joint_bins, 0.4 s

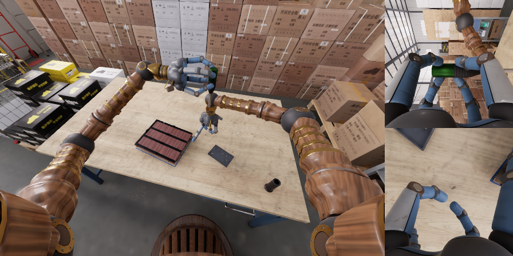R joints 28 74 -101 78 76 -76 10, 751 -113 40, 0 0 -100, 73 68 0, 14, tips 0 -17 163, 145 0 158, 0 17 163, -146 0 157. L joints 39 59 -65 102 131 -56 -11, 640 -77 527, -18 -98 0, -70 13 -71, 42, tips 0 33 177, 32 1 177, -1 -29 177, -30 -1 177. Torso joints 355. Base. Head 0 50. Camera 116 0 834, 64 0 -77, 0 -100 0

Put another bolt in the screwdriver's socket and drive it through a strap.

127 123 127 126 123 131 136 17 128 128 128 128 128 128 128 128 128 128 128 128 128 128 128 128 128 128 128 36 128 128 128 128 128 128 128 128 128 128 128 128 128 128 128 128 128 128
